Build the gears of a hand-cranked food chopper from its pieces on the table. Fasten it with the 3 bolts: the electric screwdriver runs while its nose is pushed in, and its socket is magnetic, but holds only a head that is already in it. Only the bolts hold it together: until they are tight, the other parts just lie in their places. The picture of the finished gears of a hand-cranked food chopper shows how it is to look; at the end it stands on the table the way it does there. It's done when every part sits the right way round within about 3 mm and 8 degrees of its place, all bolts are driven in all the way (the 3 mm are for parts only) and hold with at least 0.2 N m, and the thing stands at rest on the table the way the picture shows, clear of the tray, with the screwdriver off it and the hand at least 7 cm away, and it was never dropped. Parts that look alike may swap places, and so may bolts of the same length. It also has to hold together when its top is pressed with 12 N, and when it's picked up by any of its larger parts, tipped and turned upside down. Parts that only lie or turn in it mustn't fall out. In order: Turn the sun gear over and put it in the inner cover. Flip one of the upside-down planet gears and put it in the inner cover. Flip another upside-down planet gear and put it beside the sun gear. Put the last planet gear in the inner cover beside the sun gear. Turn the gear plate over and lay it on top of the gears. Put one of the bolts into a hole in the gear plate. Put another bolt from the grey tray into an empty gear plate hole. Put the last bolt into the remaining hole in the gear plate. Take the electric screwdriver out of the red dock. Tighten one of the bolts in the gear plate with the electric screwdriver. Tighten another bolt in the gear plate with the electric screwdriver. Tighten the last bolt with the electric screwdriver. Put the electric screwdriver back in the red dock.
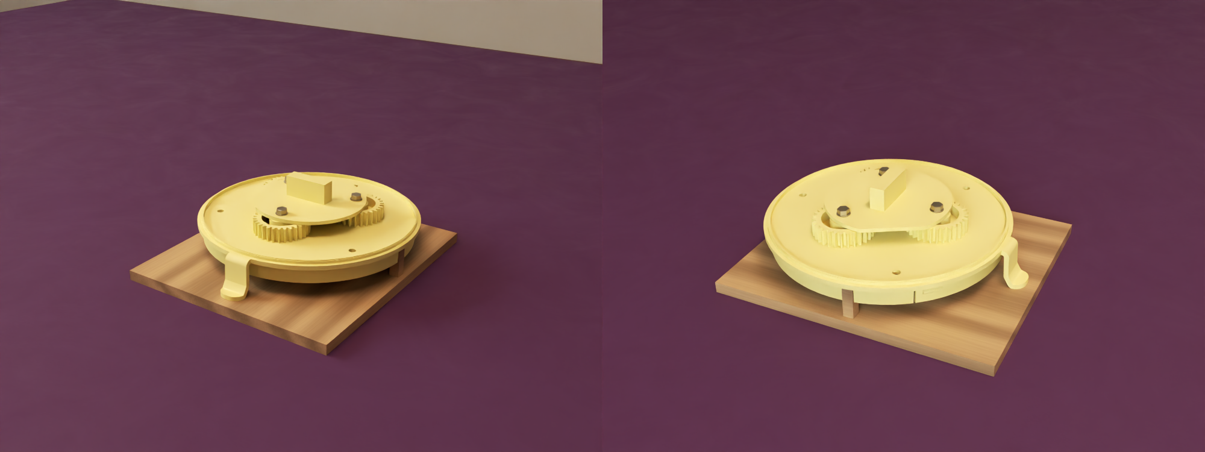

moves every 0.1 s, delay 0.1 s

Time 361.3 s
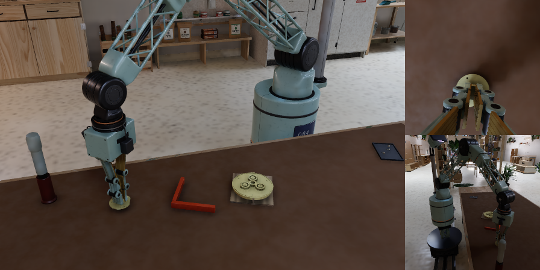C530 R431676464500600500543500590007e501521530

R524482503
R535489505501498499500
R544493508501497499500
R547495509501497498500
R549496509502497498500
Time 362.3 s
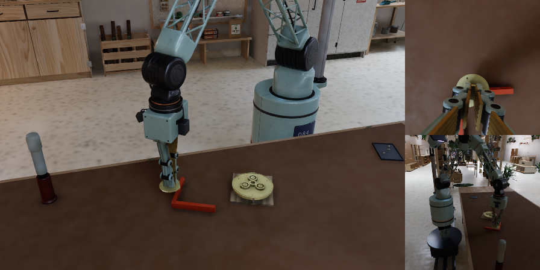C530 R471667470500600501535499594007e525500534

R551498507501496498500
R551498508500496498500
R550499508500495498500
R550499508500495498500
R550498508500495499500
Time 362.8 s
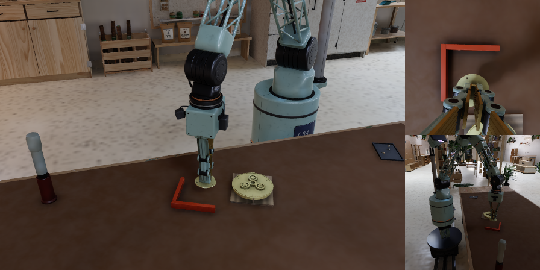C530 R501666474500600501526499597007e543489536

R549497508500495499500
R549496509500494499500
R545498508500494498500
R538501507500495498500
R527506504500497498500
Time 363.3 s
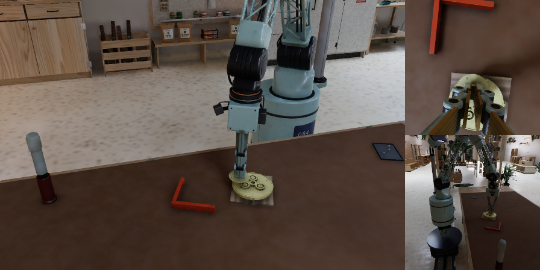C530 R526665478499600500516501599007e557483539

R516510503
R508512500500499498500
R503510499
R501507500
R500504500
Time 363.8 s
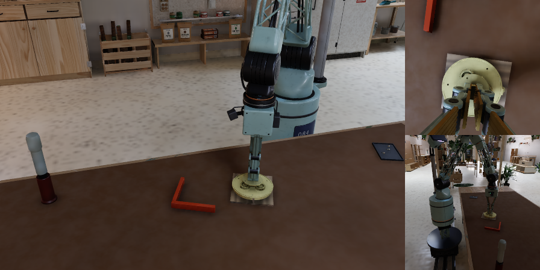C530 R532670479501600500514500599007e557485536

hold
R500501500
hold
hold
hold
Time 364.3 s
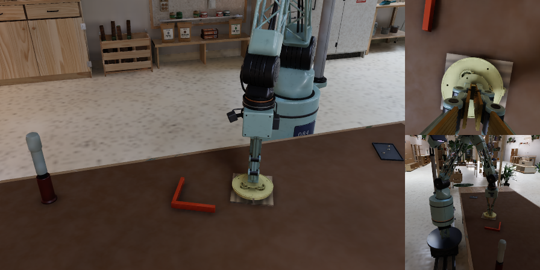C530 R532671479501600500514500599007e557485535

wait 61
R500500500499500500500
hold
hold
R500500500499500500500
hold
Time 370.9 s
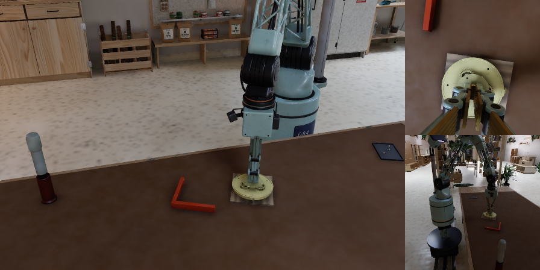C530 R532671479501600498514502599007e557485536

hold
R500501500
R500503500
hold
hold
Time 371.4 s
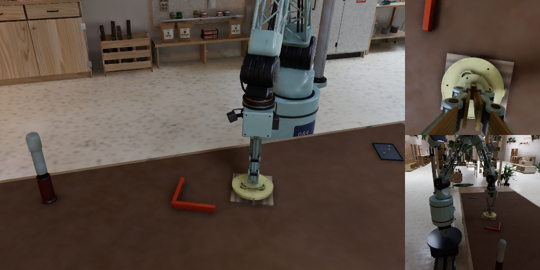C530 R532672479501600498514502599007e557485535

hold
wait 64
R500500500499500500500
hold
hold
hold
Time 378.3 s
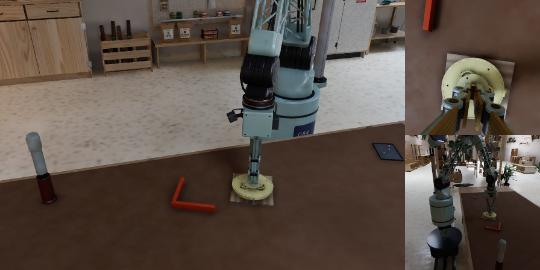C530 R532672479501600497514503599007e557485536

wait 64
R500500499
R500500499501500500500
hold
R500500500501500500500
hold
R500500500501500500500
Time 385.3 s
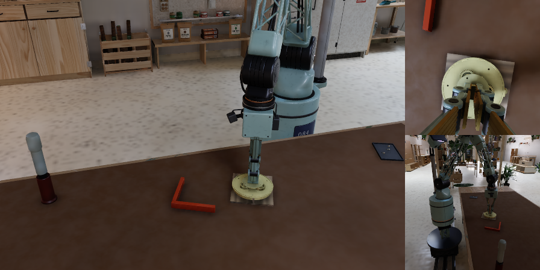C530 R532672479501600498514502599007e557485535

hold
R500500500501500500500
hold
hold
hold
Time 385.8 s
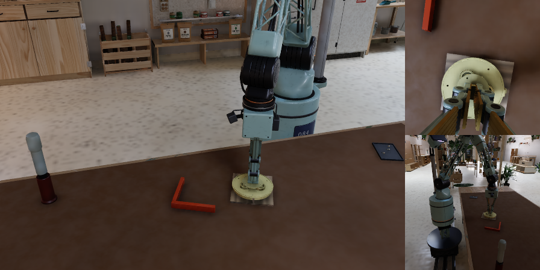C530 R532672479501600499514500599007e557486535

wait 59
R500501500
hold
R500502500
hold
hold
hold
hold
hold
hold
hold
hold
hold
hold
hold
hold
R500501500500500500514
R500501500500500500508
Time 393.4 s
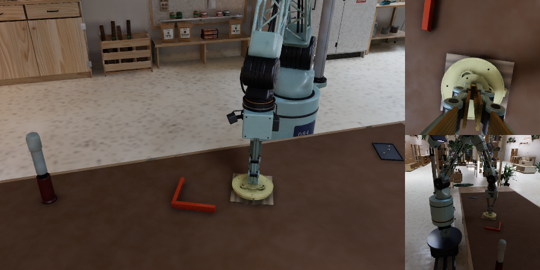C530 R532672479501600500514500599007e557486534

hold
hold
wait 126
R500500500
R500499500
R501496500
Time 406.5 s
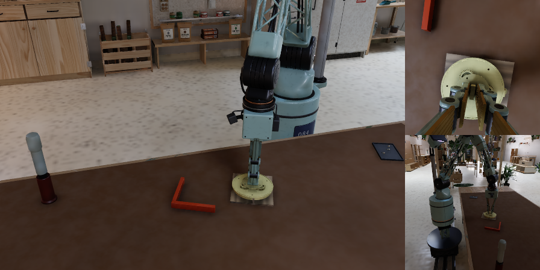C530 R532672479501600500514500599015e557486534

R502491501500499500500
R506487502501497500504
R514485506503494499500
R525487510506490498500
R536493515508484496497
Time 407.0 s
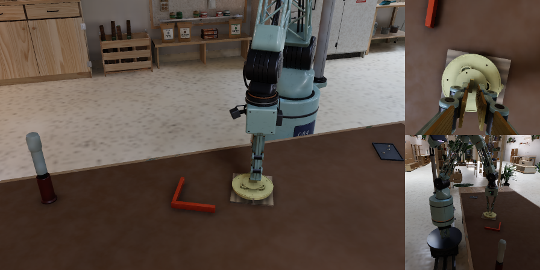C530 R537666480502600502507498600019e562482538

R543501517510480495500
R545503519511479495500
R546503519512478494500
R547503520512477493500
R548503520512477492500
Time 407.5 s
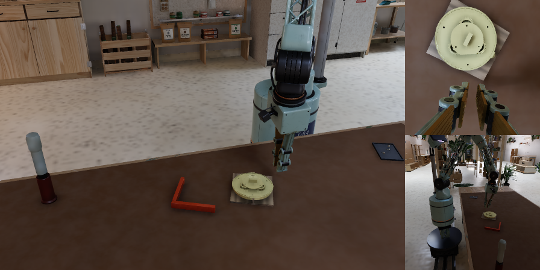C530 R557666488504598518474483595017e571483534

R548503521513477492500
R548503520513477492500
R548504519513477492500
R547503519513477492500
R547503519514477492500
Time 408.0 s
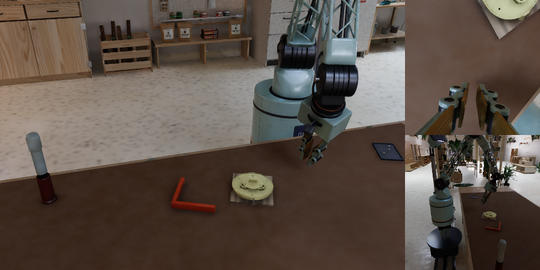C530 R582667498502592540435471570017e587488525

R547502519514477492500
R548502517514477492500
R548502517515477492500
R548503517515477492500
R547503519515477492500
